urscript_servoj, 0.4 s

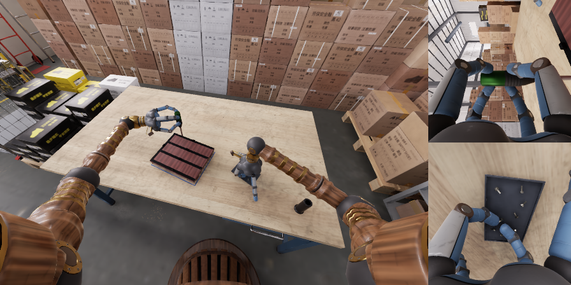R joints 61 47 -100 113 46 -99 132, 546 -189 8, -1 0 -100, 19 -98 0, 10, tips 0 -15 163, 146 0 157, 0 15 163, -146 0 158. L joints 47 53 -70 53 141 -78 -54, 815 220 219, 17 -99 -1, -69 -11 -71, 43, tips 0 33 177, 32 1 177, -2 -30 177, -31 -1 177. Torso joints 355. Base. Head 0 50. Camera 115 1 835, 64 0 -77, 0 -100 0
servoj([1.0606, 0.8123, -1.7526, 1.9756, 0.8077, -1.7244, 2.3073]) # right
rq_move(242) # right
set_thumb([0.000, -0.015, 0.163]) # right
set_index([0.146, 0.000, 0.157]) # right
set_middle([0.000, 0.015, 0.163]) # right
set_ring([-0.146, 0.000, 0.158]) # right
servoj([0.8203, 0.9222, -1.2183, 0.9206, 2.4538, -1.3625, -0.9462]) # left
rq_move(198) # left
set_thumb([0.000, 0.033, 0.177]) # left
set_index([0.032, 0.001, 0.177]) # left
set_middle([-0.002, -0.030, 0.177]) # left
set_ring([-0.031, -0.001, 0.177]) # left
set_torso([0.355])
set_base([0.000, 0.000, 0.0000])
set_head([0.0006, 0.8736])

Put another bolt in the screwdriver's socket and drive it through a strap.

servoj([1.0648, 0.8034, -1.7620, 1.9623, 0.7954, -1.7089, 2.3007]) # right
set_thumb([0.000, -0.014, 0.162]) # right
servoj([0.8190, 0.9228, -1.2177, 0.9189, 2.4548, -1.3631, -0.9464]) # left
rq_move(218) # left
set_thumb([-0.003, 0.010, 0.164]) # left
set_index([0.000, -0.018, 0.158]) # left
set_middle([0.017, 0.003, 0.156]) # left
set_ring([0.002, 0.018, 0.157]) # left
set_base([0.000, 0.000, -0.0004])
set_head([-0.0022, 0.8755])
